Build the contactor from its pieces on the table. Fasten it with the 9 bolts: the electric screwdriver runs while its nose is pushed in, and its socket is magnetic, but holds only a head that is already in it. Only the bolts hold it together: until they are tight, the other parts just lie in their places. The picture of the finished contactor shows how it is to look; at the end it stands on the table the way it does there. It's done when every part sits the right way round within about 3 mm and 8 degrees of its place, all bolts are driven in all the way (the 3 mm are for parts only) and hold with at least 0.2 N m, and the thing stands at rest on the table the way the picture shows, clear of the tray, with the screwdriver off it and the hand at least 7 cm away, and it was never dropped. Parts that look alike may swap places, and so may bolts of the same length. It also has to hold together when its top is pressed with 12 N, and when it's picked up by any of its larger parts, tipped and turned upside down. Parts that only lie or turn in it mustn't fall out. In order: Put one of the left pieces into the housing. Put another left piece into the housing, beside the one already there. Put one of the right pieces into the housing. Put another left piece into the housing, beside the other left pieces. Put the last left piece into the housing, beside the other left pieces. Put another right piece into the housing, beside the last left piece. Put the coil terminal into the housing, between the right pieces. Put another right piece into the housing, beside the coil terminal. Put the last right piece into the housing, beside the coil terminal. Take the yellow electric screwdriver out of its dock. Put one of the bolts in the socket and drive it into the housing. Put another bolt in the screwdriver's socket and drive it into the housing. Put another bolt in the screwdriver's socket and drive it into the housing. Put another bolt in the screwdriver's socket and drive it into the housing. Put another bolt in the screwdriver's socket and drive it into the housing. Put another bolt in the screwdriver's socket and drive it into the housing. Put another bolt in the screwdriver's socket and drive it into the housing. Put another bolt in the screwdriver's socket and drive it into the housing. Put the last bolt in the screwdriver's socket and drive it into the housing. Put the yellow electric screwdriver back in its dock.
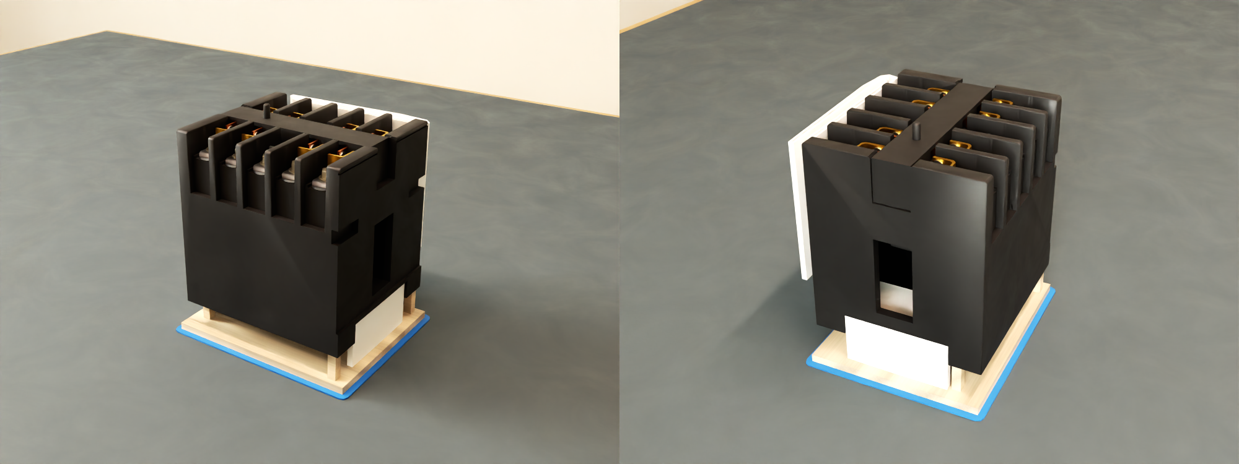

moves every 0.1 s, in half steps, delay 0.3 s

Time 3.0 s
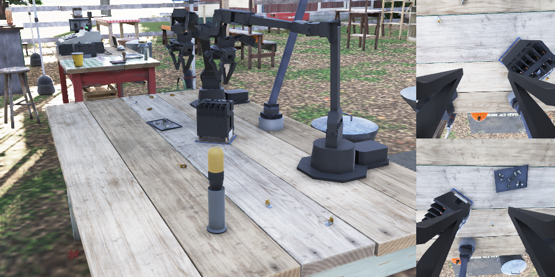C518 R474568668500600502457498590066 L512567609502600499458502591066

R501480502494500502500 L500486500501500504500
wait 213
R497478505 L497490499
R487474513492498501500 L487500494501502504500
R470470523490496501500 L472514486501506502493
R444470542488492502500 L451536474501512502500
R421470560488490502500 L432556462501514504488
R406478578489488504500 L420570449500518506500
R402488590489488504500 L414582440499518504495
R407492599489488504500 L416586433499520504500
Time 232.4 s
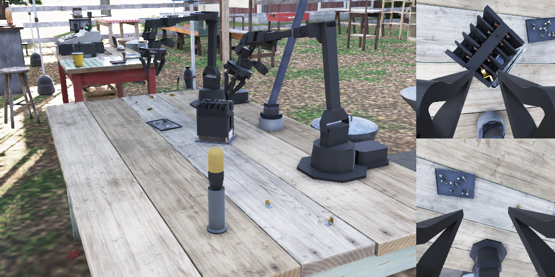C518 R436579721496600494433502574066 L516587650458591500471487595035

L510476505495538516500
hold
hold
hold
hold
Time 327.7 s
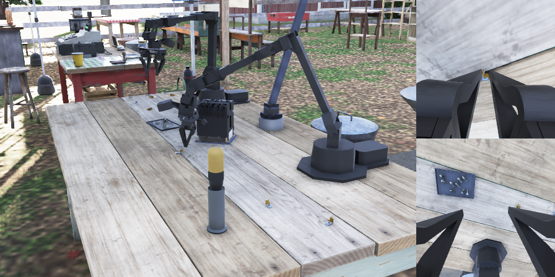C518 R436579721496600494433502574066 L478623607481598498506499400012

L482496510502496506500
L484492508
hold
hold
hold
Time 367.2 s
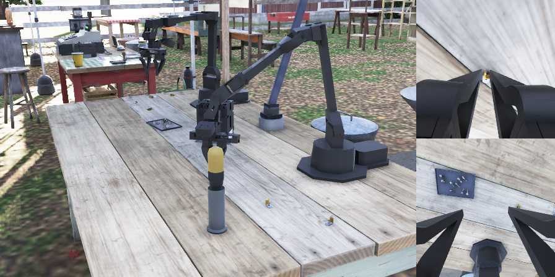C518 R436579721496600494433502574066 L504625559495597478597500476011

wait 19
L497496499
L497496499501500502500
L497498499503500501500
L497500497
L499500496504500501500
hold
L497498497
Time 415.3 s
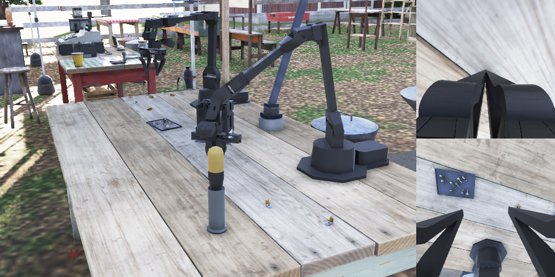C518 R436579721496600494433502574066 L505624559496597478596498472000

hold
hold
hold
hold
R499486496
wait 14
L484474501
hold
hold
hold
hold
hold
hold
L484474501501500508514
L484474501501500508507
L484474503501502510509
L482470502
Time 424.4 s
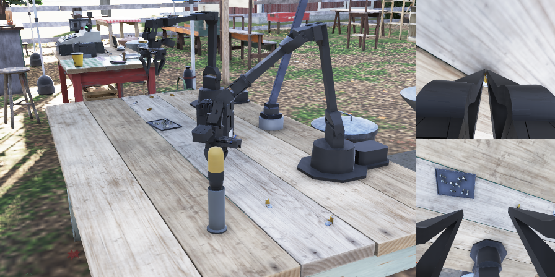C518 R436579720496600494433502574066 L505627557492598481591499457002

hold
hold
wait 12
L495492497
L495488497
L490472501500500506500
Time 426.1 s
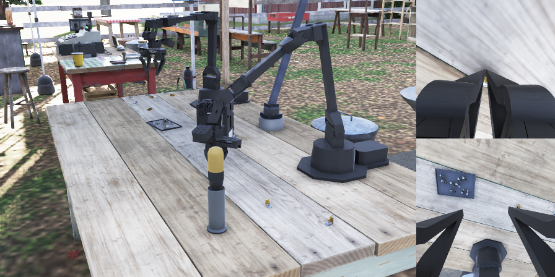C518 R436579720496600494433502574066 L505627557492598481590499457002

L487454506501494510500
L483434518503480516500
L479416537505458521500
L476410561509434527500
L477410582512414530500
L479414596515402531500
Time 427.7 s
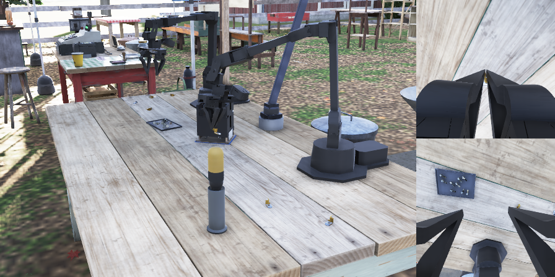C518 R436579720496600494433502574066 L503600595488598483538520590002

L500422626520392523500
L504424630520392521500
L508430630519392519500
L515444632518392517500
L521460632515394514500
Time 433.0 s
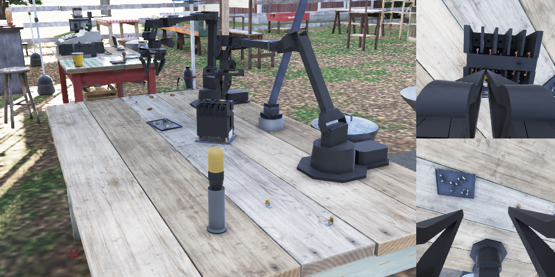C518 R436579720496600494433502574066 L511592650494597477401498516002

L503492501
hold
hold
hold
hold
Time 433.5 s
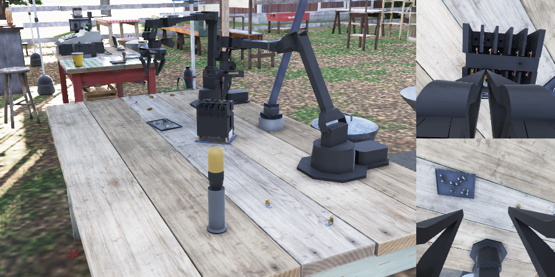C518 R436579720496600494433502574066 L511592650494597476401498516002

hold
hold
hold
hold
hold
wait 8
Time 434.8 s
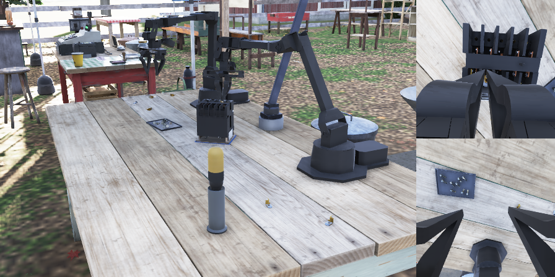C518 R436579720496600494433502574066 L511593650494597476401498516002

hold
hold
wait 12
L501488504503500503514
L501488504503500503507
hold
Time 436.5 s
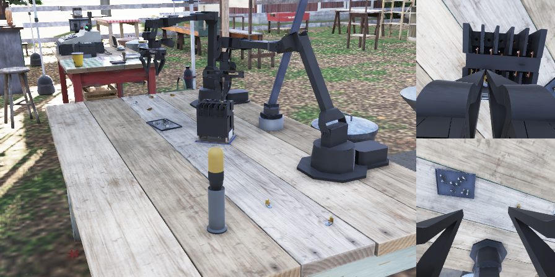C518 R436579720496600494433502574066 L511593650494597476401498516002

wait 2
L501484502
L499482503
L497474503
L497466503503502503500
L495458504
L495454504
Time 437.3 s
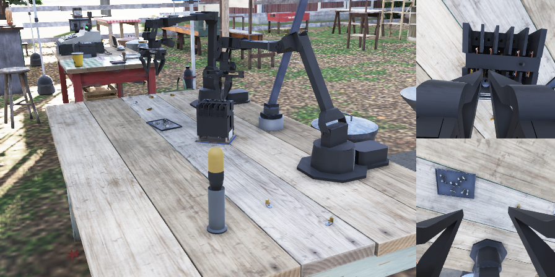C518 R436579720496600494433502574066 L511593650494597476401498516007

L495458504
hold
hold
hold
hold
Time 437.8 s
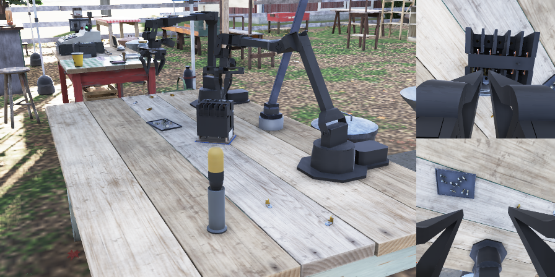C518 R436579720496600494433502574066 L511589650494597476401498517007

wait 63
L496478501
L496462495506500506500
L492448484
L485442461508500506500
L478440434508500504504
L469452401509498501500
L465470377506498498505
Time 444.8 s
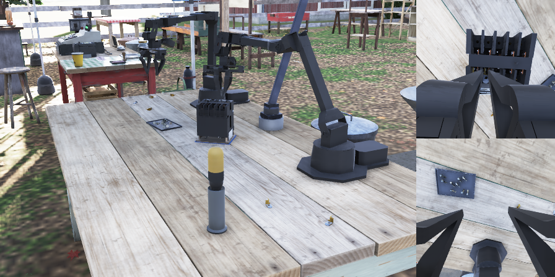C518 R436579720496600494433502574066 L511588650494597476402498517007

L470480360508500497500
L478486353508500497503
L487492350508500499500
L496498351508500499503
L505504353506500500500
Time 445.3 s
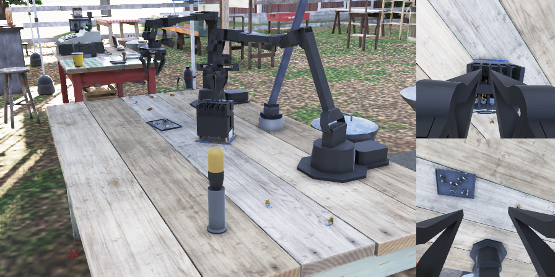C518 R436579720496600494433502574066 L505585630497598478402501518017

L511506357508500499504
L518510359508498499500
L525512361508498499503
L532516363507498502500
L539518366507498502504
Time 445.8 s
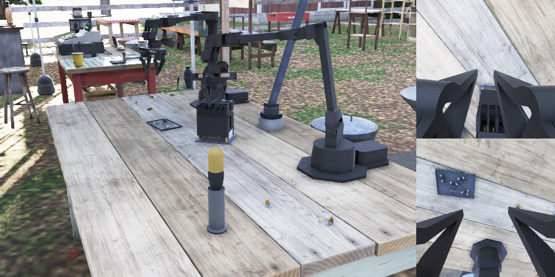C518 R436579720496600494433502574066 L505588601501598481402505519024

L545520371507498502500
L548524372509498501504
L550528371509498501500
L551530371508496504504
L552530373508496504500
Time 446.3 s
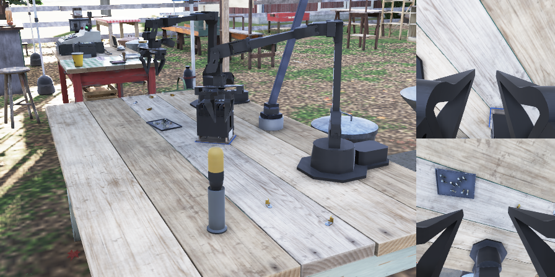C518 R436579720496600494433502574066 L512595575505599485402507519034

L553530375508496506503
L553534376508496504500
L553538375508494504500
L553536375506494504500
L552532373504492507500
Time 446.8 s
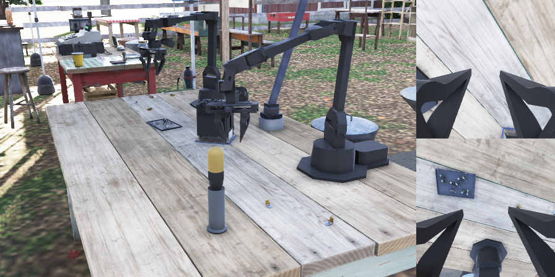C518 R436579720496600494433502574066 L522603550506599491402507519042

L553530370503492508500
L553526368503492508500
L555522374501494508500
L554518385501494508500
L542510406
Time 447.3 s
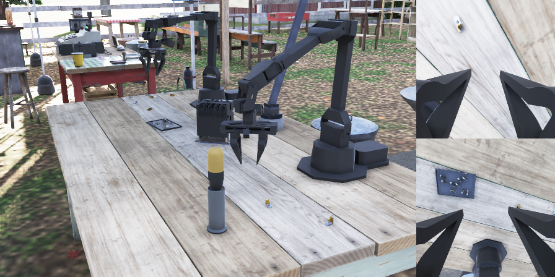C518 R436579720496600494433502574066 L532610526503600495401504516042

L528502427
L512496454496498506500
L501492472
hold
hold
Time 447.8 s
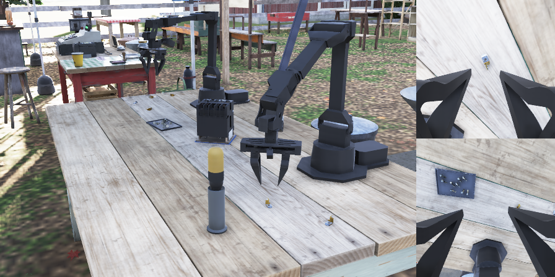C518 R436579720496600494433502574066 L543615508502600497401502513042

hold
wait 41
L493486492495504504503
L494476494491516505500
L492464496487536506493
L489448499481560506500
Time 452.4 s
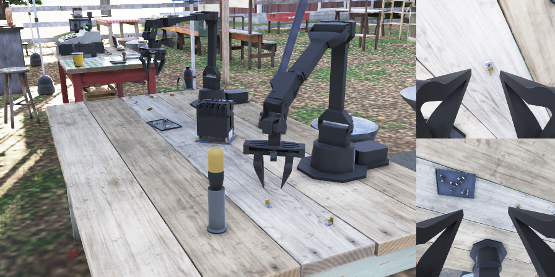C518 R436579720496600494433502574066 L544615506501600497401501513042

L488446502478582503490
L487456504477598499500
L487474506480608492495
L490496508485612486500
L492512509489614480494
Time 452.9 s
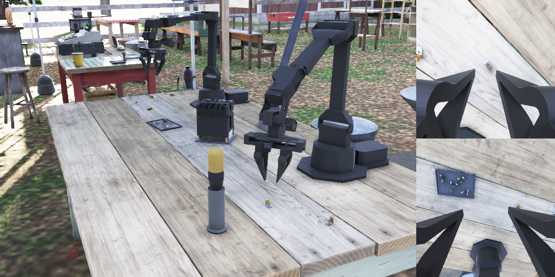C518 R436579720496600494433502574066 L542609506497599488414503551031

L495518510490614478500
L495520510492614477495
L495522510494614477500
L493520511494612477497
L493520511495612474500
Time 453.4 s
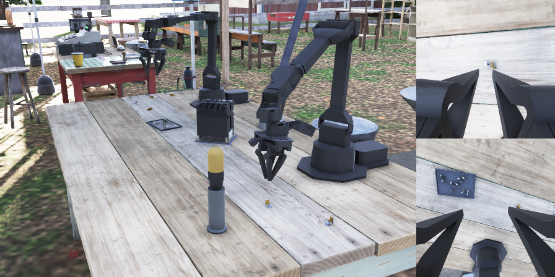C518 R436579720496600494433502574066 L541612508499599484478516596015

L493520511495612474500
L496522512497614473500
L496524512498612475500
L498526513500608475500
L496526514501596477500
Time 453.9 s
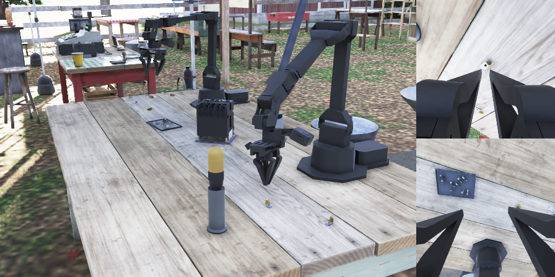C518 R436579720496600494433502574066 L541616510502598481556514582012

L498522511502574480500
L499518509502552487500
hold
hold
L496500501499506498500
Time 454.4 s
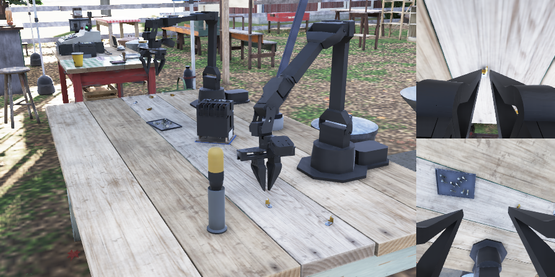C518 R436579720496600494433502574066 L541621513506598481594501534012

L496498499
hold
hold
L495494497
hold
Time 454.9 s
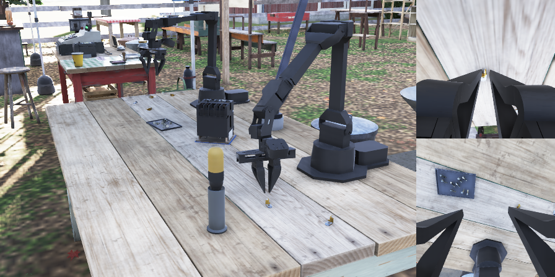C518 R436579720496600494433502574066 L541622513507598481596499530012

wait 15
L497498497498500501500
L496502495498498501500
L498508494496498501500
L496510493
L496512493496498501500
L498514494
L499512496
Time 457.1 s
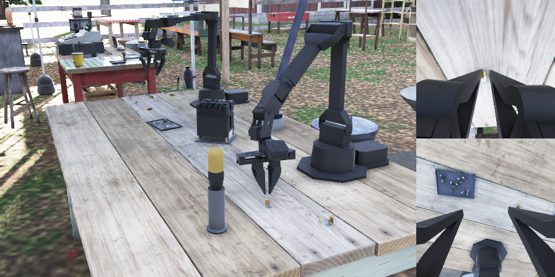C518 R436579720496600494433502574066 L541624513507598480595499530012

L499510498498500501500
hold
L499502498
hold
hold
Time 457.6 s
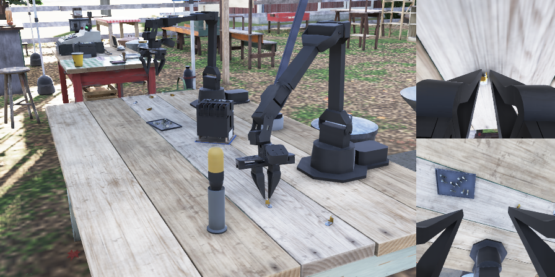C518 R436579720496600494433502574066 L541626512508598480595499531012

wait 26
L497496499498500501489
hold
hold
hold
hold
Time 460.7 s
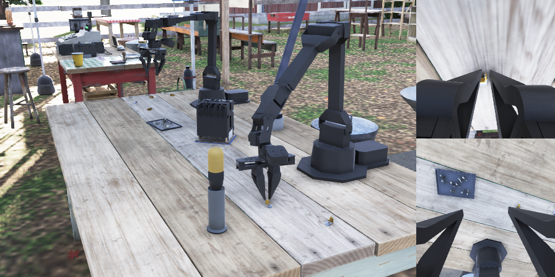C518 R436579720496600494433502574066 L541627512508598480595499531004

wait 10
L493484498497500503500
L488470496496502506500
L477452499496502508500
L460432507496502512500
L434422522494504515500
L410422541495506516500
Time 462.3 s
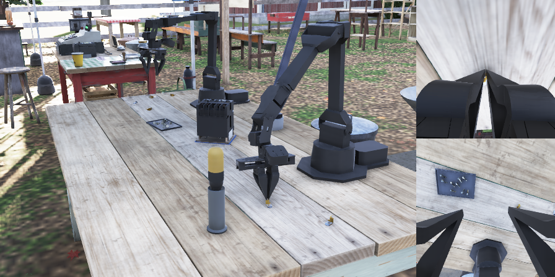C518 R436579720496600494433502574066 L541626512508598480595498531002

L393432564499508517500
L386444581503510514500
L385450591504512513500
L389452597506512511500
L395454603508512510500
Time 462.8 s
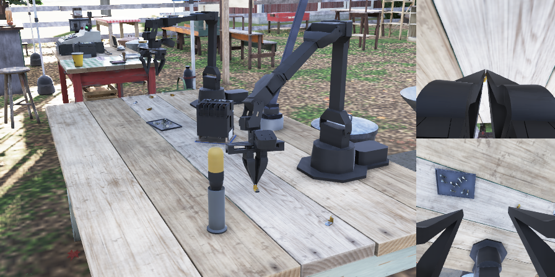C518 R436579720496600494433502574066 L529616519502598480596504528002

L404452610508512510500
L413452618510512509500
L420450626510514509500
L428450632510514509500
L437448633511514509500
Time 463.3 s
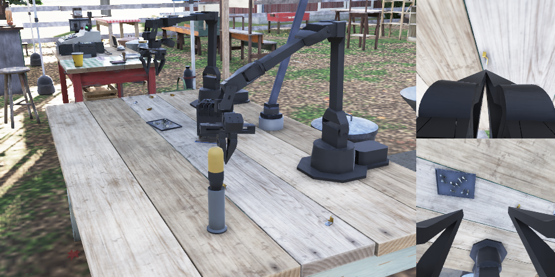C518 R436579720496600494433502574066 L511609539496599485598507521000

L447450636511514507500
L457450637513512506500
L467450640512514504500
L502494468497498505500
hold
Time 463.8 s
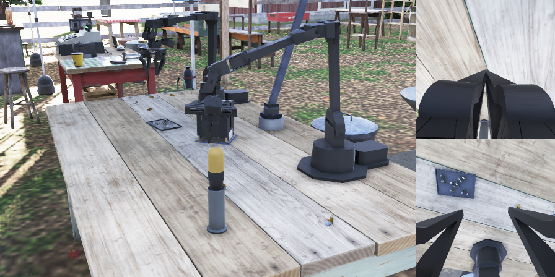C518 R436579720496600494433502574066 L500603564493599492599508512000

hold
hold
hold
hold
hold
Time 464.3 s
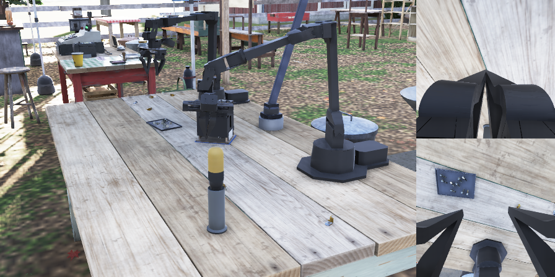C518 R436579720496600494433502574066 L500604562494599492599507514000

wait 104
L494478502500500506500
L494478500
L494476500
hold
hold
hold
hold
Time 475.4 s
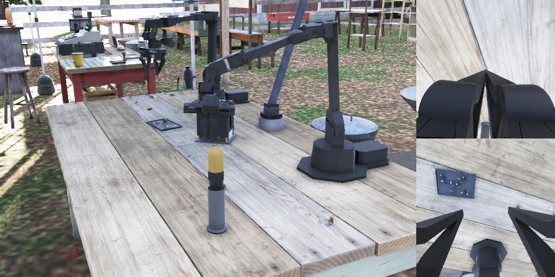C518 R436579720496600494433502574066 L500604562494599492599507513000

hold
hold
hold
hold
hold
R499486496
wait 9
L492482496500494506514
L497492491502480506507
L501502477504456505512
L505510458508428506500
L512516441510404505517
L514520430510388505500
L517522425510380505513
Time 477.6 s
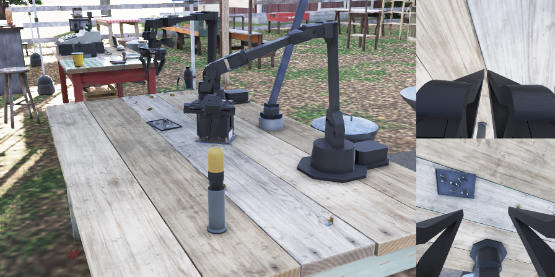C518 R436579720496600494433502574066 L500604561494599492596508526012

L519524426508378506500
L523524429508378506508
L525524430508378504500
L526524432508380504500
L528522433508382504500
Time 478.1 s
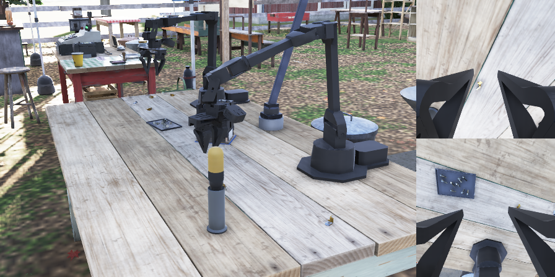C518 R436579720496600494433502574066 L503609548496600494549507587039

L526520440506394504500
L523516454505416503500
L515510470503444503500
L508504485503470501500
L502498493501486502500
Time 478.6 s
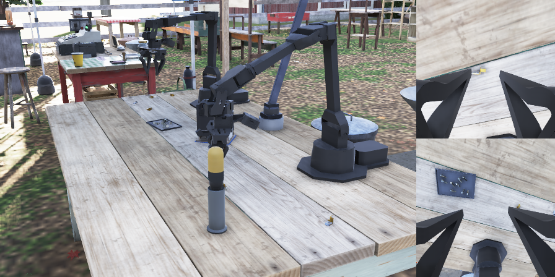C518 R436579720496600494433502574066 L509614535498600497471502596041

hold
hold
hold
hold
hold
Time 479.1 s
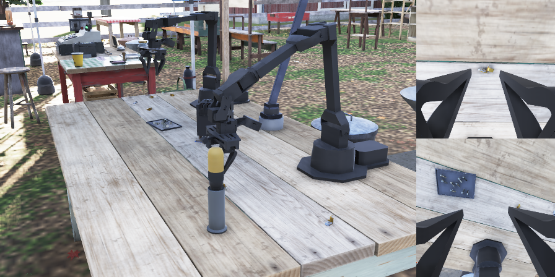C518 R436579720496600494433502574066 L511615533499600498454501589041

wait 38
L497494497
L495498497499508498500
L493504498501520489500
L493516498503538478500
L492524501504550469500
L492526503506550466500
L495522504505542471500
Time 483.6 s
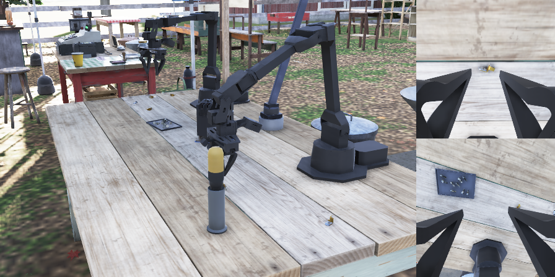C518 R436579720496600494433502574066 L511618533505600499462503592041

L492510501502528482500
hold
L489492498500506500500
hold
hold
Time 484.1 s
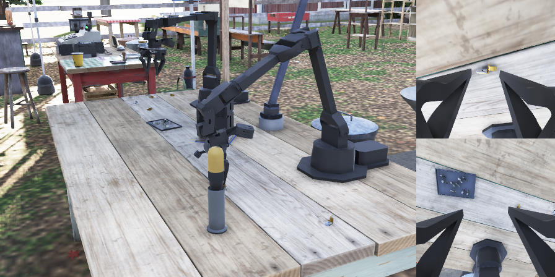C518 R436579720496600494433502574066 L512624534524597500487503599041

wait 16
L493494498499500504500
L497500499499498503500
L499506498
L502512499
L504514499
L504514499
L502510499
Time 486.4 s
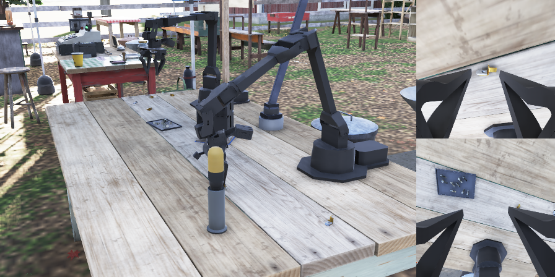C518 R436579720496600494433502574066 L512624534524597500487503599041

L502506499
L501502497
hold
hold
hold
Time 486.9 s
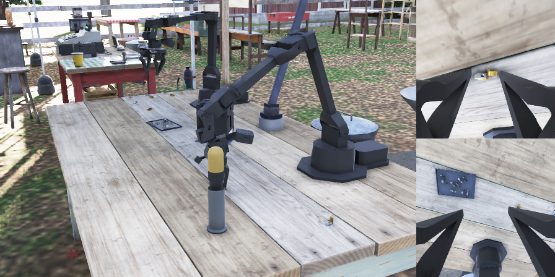C518 R436579720496600494433502574066 L513627534524597500487503599041

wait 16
L499496498498498501487
L497494499
hold
L497494499499500503493
hold
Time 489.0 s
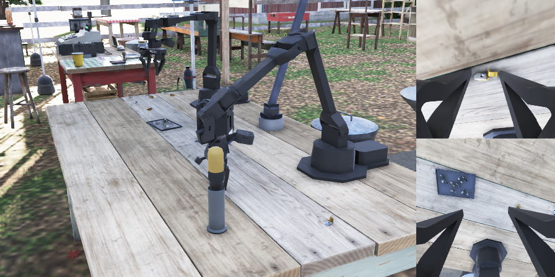C518 R436579720496600494433502574066 L513628534525597500487503599035

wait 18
L496492499
L491476497499500504500
L483458499499502509500
L483440512504512513500
L479424530513524521500
L476422567529546530500
L478434603544564538500
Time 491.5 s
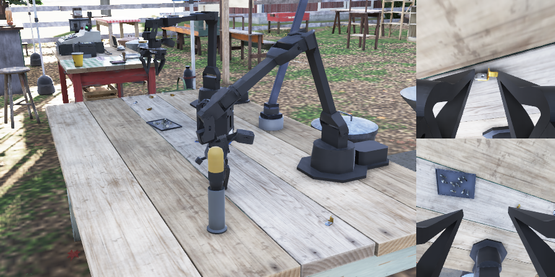C518 R436579720496600494433502574066 L513626534525597501487502599032

L483450632555580543500
L486464646561588549500
L486472652561590555500
L489476654561588562500
L489488649558582565500
